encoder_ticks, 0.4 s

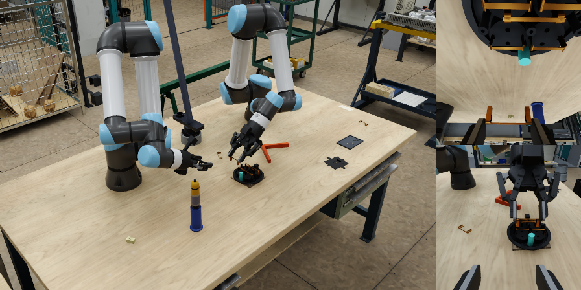R joints -32 -19 147 84 42 -142, 339 -222 143, 0 88 -47, 100 -1 0, 59. L joints 27 17 130 172 47 126, 381 -74 129, -2 -75 -66, 100 -2 -1, 49. Camera 1393 -1133 1067, -62 59 -52, 68 73 0
1688,1831,3720,3003,2522,433,59,2350,2241,3522,4010,2583,3482,49

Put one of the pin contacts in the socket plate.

1689,1831,3719,3004,2522,435,59,2309,2225,3527,3897,2654,3383,44
